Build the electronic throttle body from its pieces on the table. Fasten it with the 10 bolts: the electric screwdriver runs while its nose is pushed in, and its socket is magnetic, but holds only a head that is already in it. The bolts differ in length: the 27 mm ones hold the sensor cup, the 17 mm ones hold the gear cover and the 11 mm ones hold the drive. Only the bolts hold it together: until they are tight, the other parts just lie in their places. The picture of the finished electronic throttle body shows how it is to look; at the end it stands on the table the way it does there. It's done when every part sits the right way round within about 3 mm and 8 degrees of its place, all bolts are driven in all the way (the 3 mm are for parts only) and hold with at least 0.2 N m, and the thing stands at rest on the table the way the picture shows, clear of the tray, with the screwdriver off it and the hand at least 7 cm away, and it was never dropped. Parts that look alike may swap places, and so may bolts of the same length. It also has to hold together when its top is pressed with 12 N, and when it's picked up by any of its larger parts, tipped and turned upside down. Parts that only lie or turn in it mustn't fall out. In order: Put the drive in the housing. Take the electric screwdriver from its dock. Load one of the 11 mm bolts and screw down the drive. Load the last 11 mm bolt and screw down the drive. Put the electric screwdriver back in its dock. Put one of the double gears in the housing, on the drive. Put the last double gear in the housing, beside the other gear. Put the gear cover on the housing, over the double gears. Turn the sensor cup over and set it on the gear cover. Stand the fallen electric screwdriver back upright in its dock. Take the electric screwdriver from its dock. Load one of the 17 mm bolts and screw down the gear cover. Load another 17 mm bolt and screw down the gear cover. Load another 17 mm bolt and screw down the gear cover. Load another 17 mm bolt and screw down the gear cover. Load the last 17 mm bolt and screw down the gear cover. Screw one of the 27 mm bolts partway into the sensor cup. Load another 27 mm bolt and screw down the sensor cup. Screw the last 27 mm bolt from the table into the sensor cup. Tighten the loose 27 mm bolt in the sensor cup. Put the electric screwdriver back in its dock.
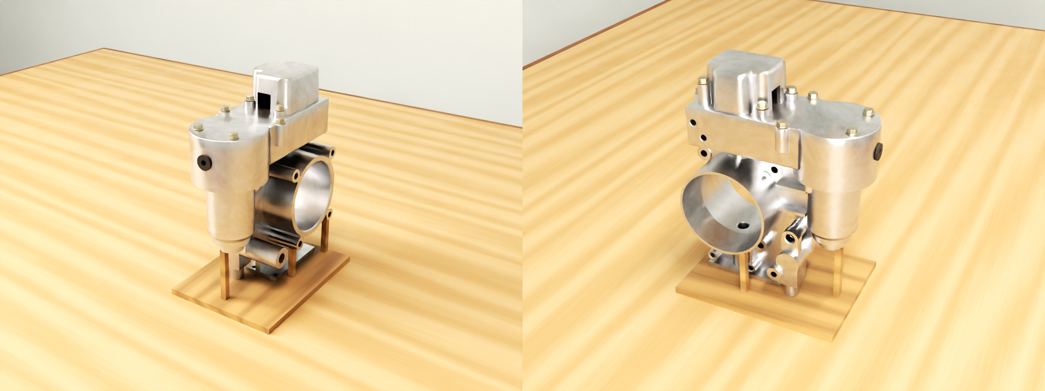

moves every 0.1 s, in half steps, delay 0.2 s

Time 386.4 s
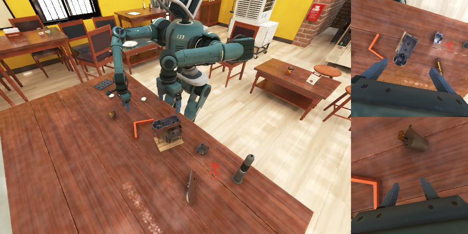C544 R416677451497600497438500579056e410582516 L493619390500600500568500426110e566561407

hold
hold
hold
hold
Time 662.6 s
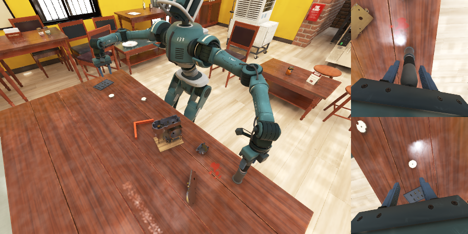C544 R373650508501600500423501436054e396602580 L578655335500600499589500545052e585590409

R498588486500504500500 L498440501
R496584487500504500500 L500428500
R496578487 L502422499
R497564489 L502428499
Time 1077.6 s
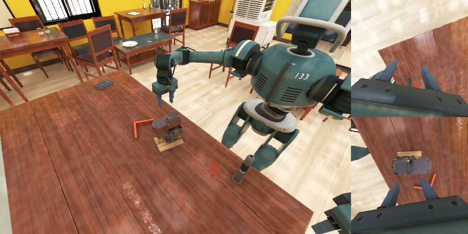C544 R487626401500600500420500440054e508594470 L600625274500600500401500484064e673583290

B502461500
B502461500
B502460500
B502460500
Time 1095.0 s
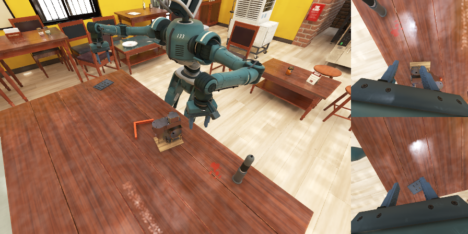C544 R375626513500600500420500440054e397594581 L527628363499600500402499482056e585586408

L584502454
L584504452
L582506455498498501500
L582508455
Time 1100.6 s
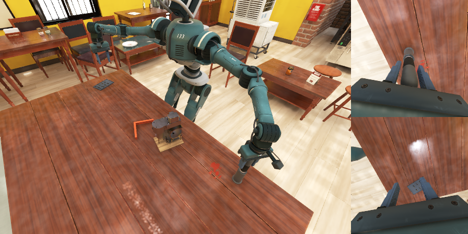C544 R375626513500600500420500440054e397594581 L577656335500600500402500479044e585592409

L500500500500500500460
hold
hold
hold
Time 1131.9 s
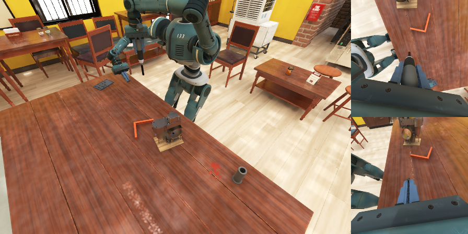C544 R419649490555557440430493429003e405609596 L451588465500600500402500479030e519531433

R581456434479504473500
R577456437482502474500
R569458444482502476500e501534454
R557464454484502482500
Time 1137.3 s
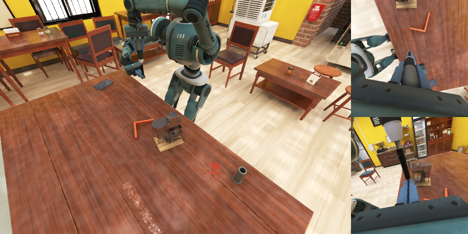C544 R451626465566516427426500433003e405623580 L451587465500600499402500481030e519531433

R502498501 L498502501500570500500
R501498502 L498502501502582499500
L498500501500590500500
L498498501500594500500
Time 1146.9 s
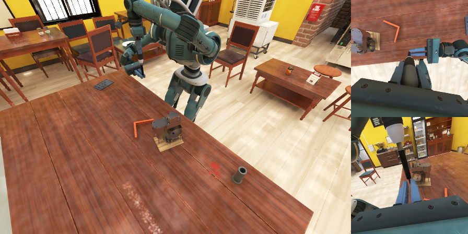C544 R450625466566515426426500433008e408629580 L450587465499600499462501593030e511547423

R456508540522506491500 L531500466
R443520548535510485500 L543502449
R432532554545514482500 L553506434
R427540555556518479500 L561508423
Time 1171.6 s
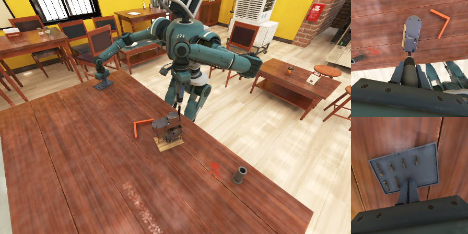C544 R349691541499600500553500585003e402610588 L505613402499600498462501593030e578578406

L500510500
hold
L500510500
L500512500
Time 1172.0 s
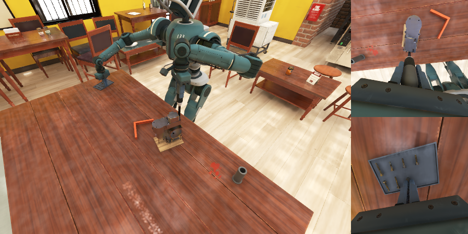C544 R349691541499600500553500585003e402610588 L505613402499600498462501593030e578578406

hold
hold
hold
hold
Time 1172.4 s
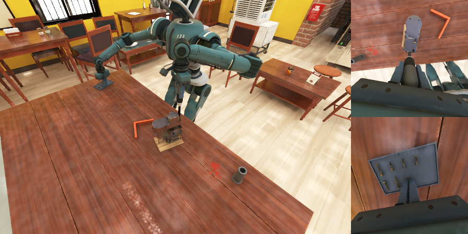C544 R349691541499600500553500585003e402610588 L505613402499600498462501593030e578578406

L499512498
hold
hold
L502512499
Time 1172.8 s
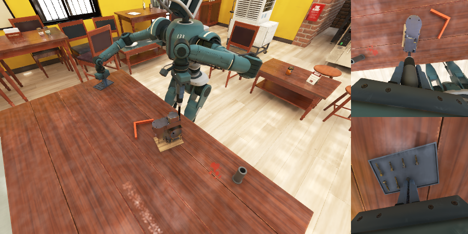C544 R349691541499600500553500585003e402610588 L505613402499600498462501593030e578578406

hold
hold
hold
L500512500
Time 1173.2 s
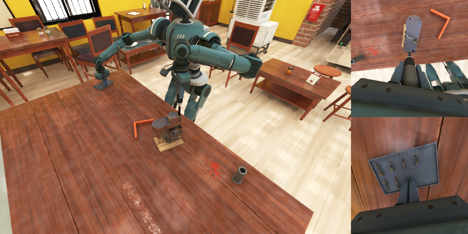C544 R349691541499600500553500585003e402610588 L505614402499600498462501593030e578578406

hold
hold
hold
hold
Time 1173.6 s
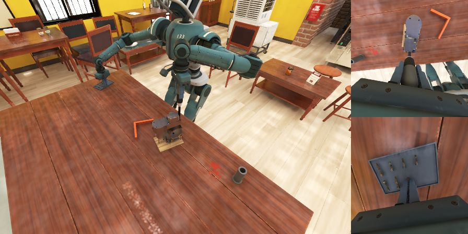C544 R349691541499600500553500585003e402610588 L505614402499600498462501593030e578578406

L500512500
hold
hold
hold
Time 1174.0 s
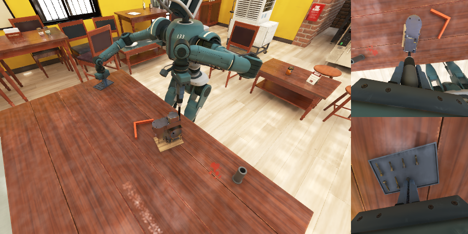C544 R349691541499600500553500585003e402610588 L505614402499600498462501593030e578578406

hold
L500512500
hold
hold
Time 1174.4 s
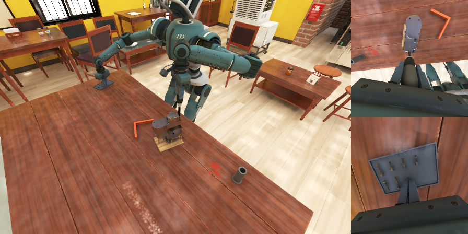C544 R349691541499600500553500585003e402610588 L505614402499600498462501593030e578578406

hold
hold
L501512498
hold
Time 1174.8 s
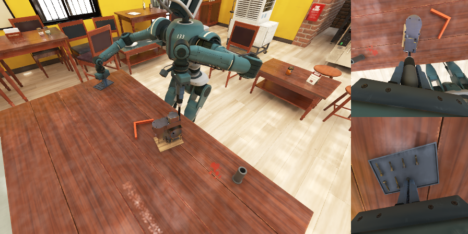C544 R349691541499600500553500585003e402610588 L505614402499600498462501593030e578579406

hold
L500512500
hold
hold
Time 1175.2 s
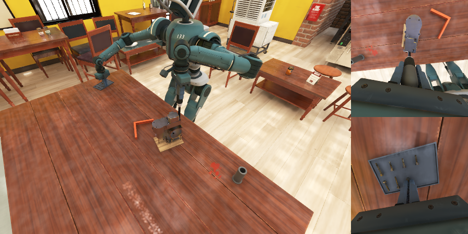C544 R349691541499600500553500585003e402610588 L505614402499600499462501593030e578579406

hold
hold
L500512500
hold
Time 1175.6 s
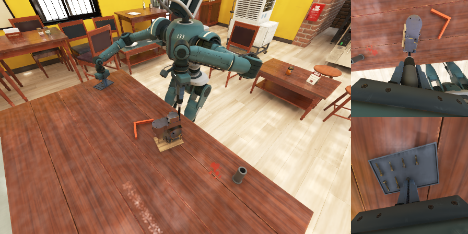C544 R349691541499600500553500585003e402610588 L505615402499600498461501592030e578579406

hold
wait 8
Le463620482
Re500500500
Le476596488
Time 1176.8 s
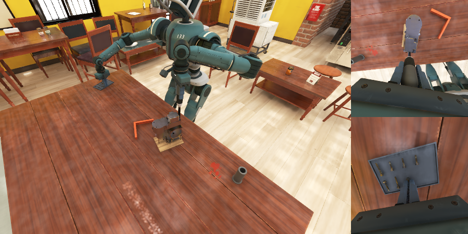C544 R349691541499600500553500585003e402610588 L505615402499600498462501593030e578579406

hold
hold
hold
L500512500
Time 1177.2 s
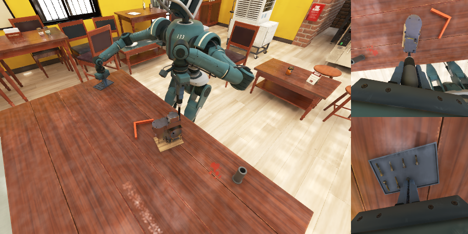C544 R349691541499600500553500585003e402611588 L505615402499600498462501593030e573593404

hold
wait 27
R499498498
R499494498 L500508500
R501486498 L500504500
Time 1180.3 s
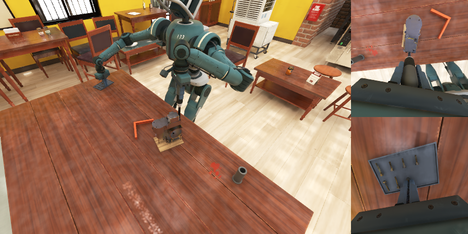C544 R349691541499600500553500585003e402611588 L505615402499600498462501593030e573593404

R504474499500498500500 L500494500e502490501
R509466495498494499500e502484512 L502482499
R516460485493486496500 L502468499e502466499
R530458474489476493500e502490522 L499450504500498500500e500452500
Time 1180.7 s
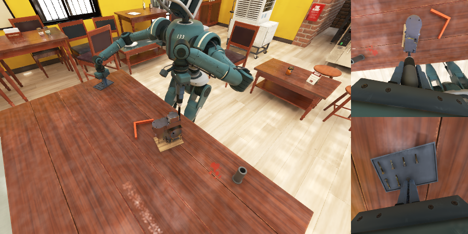C544 R349688540499600500553500585003e402609589 L505614402499600498462501593030e573593404

R544452464483464493500 L493440511500494500500e496442499
R560460455478452490500 L487446520500488500500e483452499
R569458444474444489500 L472446531500480500500e470450497
R580464441469438488500 L460456547500470500500e459452496
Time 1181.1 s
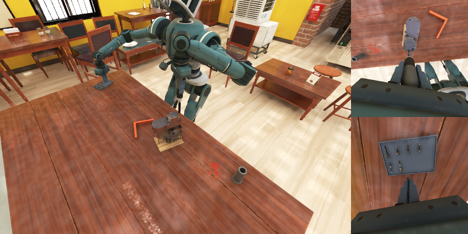C544 R355679535504600492538506592003e403606593 L504605403499600499461501592030e572584403

R587464441466436489500 L447466562500462500500e453444497
R588466438462436492500 L438478573500456500500e449434503
R586468437459438496500 L434484578500452500500e445426510
R587468434458438498500 L432484579500448500500
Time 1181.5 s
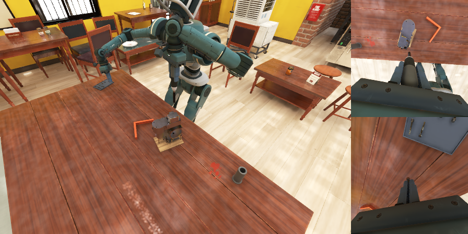C544 R372670523518595476496525597003e404604597 L496596413499600499442501582030e564573403

R584464433455440503500 L433484576501448502500e429444515
R582462434452444506500 L433486576501450502500
R581458436448446507500 L431486577500450500500
R582458438447448510500 L429486577500450500500
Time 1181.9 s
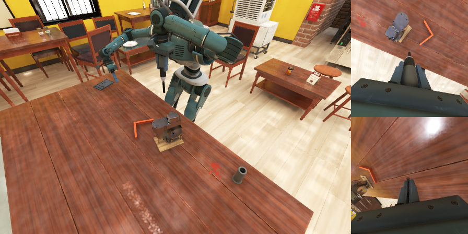C544 R390663509533585460455552573003e405605598 L482593429500600499417501555030e550559405

R582458438445450512500 L430486579501450502500
R586458437444452515500 L432486579501450502500e424456548
R586458437442456515500 L434484574500452500500
R586460437441460518500 L438484566500456500500
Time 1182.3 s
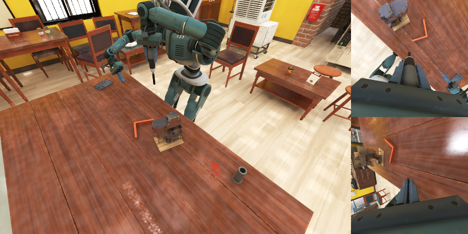C544 R408654495546569445431567526003e405608597 L467590446501600499402501521030e532549412

R586458437437464521500e501534475 L450488557501462502500
R586458437436468523500 L463494544501472502500
R584456439436472523500 L478496530501482502500
R579456443438476523500 L488496516500488500500
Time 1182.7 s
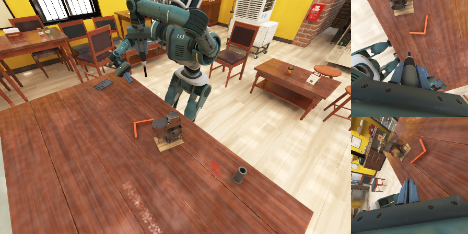C544 R426645482557550434422557475003e405616592 L454587460501600499401501489030e518542423

R571458450442480522500
R562462456447484520500
R550468464458488514500
R536476473470492511500
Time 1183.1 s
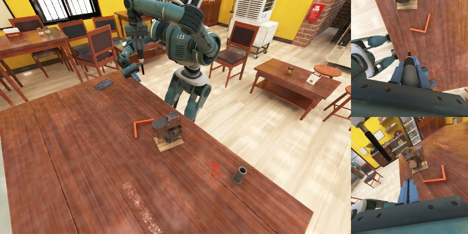C544 R443635469563528428422523441003e407626584 L451587465501600499402501479030e514541426

R520484484483496507500
R510490493492498502500
hold
R500500500498500501500
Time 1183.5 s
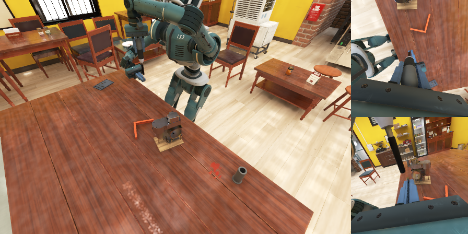C544 R451630463566517427425501433003e410633578 L451587465501600499402501479030e514541426

hold
R500500500500500500500
hold
hold
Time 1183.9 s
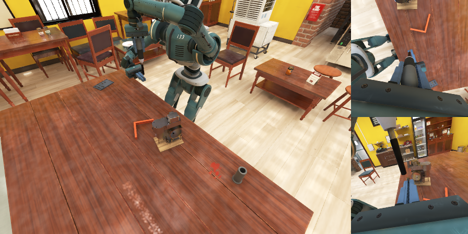C544 R452630463566516427426500433003e410633577 L451587465501600499402501479030e514541426

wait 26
R501496502
R499492504
R500490506
R500490506
R500490506
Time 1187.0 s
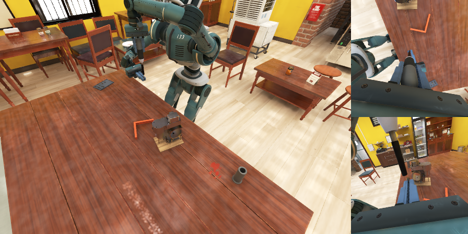C544 R452628463566516427426500433003e410633578 L451587465501600499402501479030e514541426

R500490506
R501490504
R500492500
R501494496
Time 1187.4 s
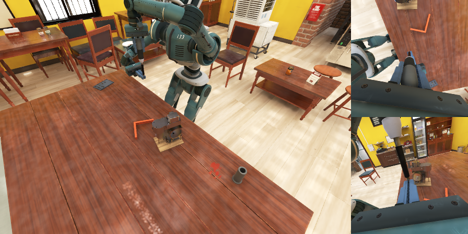C544 R452626465566516427426500433003e409632579 L451587465501600499402501479030e514541426

hold
R502498501
R501498504 L499500502
R499496504
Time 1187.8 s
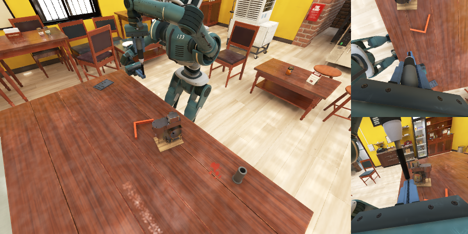C544 R452625464566516427426500433003e409631578 L451587465501600498402501479030e514541426

R499496502
R498496499
R497496497 L500500500501506502500
R501496496 L500500500500522500500
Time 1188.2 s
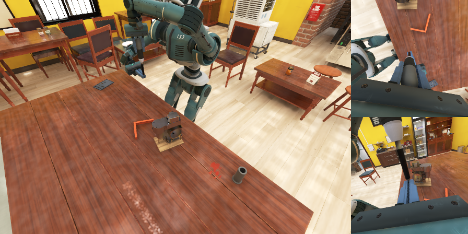C544 R452625465566516427426500433003e409631579 L451586465501600499402501479030e514541426

L500500500500540500500
R502500499 L501500502502560499500
R501500502 L499500502502574499500
R501500502 L499500502502586499500
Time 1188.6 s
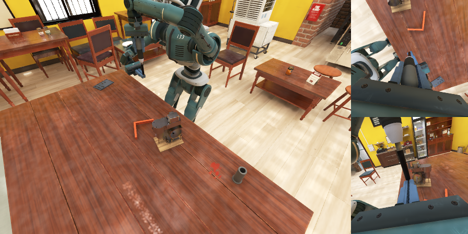C544 R452625464566516427426500433003e409631578 L451586465501600498400501500030e514542426

L498500501502592499500
L500500500500594500500
L500498500500590500500
L501498502500582500500
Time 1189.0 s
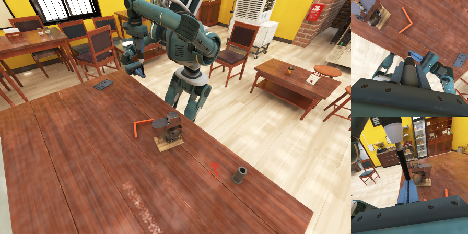C544 R452625465566516427426500433003e409631579 L450587465500600499420501560030e511547423

L501500502500562500500
L501500502500532500500
hold
hold
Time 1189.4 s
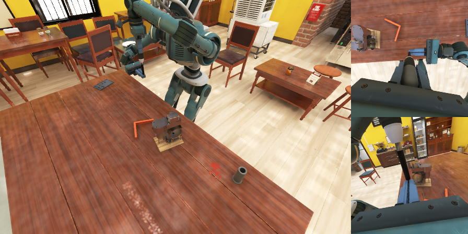C544 R452625465566516427426500433003e409631579 L451587465499600499461501592030e509551422

hold
Re519526494 Le490516495
L500498500
R500500500
hold
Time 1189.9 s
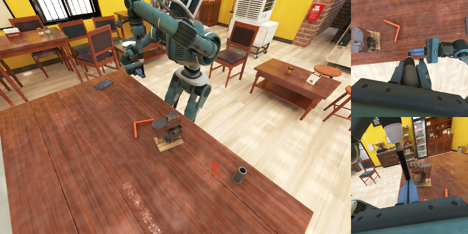C544 R452625465566516427426500433002e410633578 L451587465499600499462501593030e508553421

hold
hold
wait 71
R500500500500500500514
R500500500500500500504
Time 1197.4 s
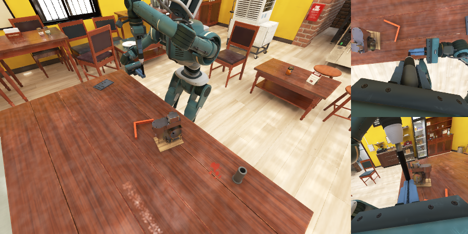C544 R452625465566516427426500433002e411634578 L451587465499600499462501593030e507554421

R500500500500500500506
hold
R500500500500500500506
hold
